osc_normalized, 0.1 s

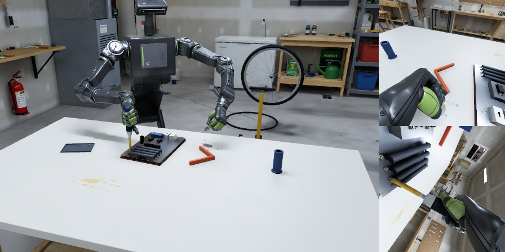R 620 -328 929, 60 -76 -25, 77 63 -5, 0, tips 65 96 78, 21 30 71, 5 29 61, -11 28 56, -27 37 70. L 638 95 857, -17 -61 -77, -98 15 10, 0, tips 21 -44 80, 17 -47 124, 6 -44 74, -10 -40 66, -22 -38 60. Base. Camera 2033 -606 1476, -86 37 -36, 40 92 0

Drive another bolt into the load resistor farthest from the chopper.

[0.000, 0.000, 0.000, 0.000, 0.000, 0.000, 0.99, 0.000, 0.000, 0.000, 0.000, 0.000, 0.000, 0.000, 0.000, 0.000, 0.000, 0.000, 0.000, 0.000, 0.000, 0.000, 0.000, 0.000, 0.000, 0.000, 0.000, 0.000, 1.00, 0.000, 0.000, 0.000, 0.000, 0.000, 0.000, 0.000, 0.000, 0.000, 0.000, 0.000, 0.000, 0.000, 0.000, 0.000, 0.000, 0.000, 0.000]
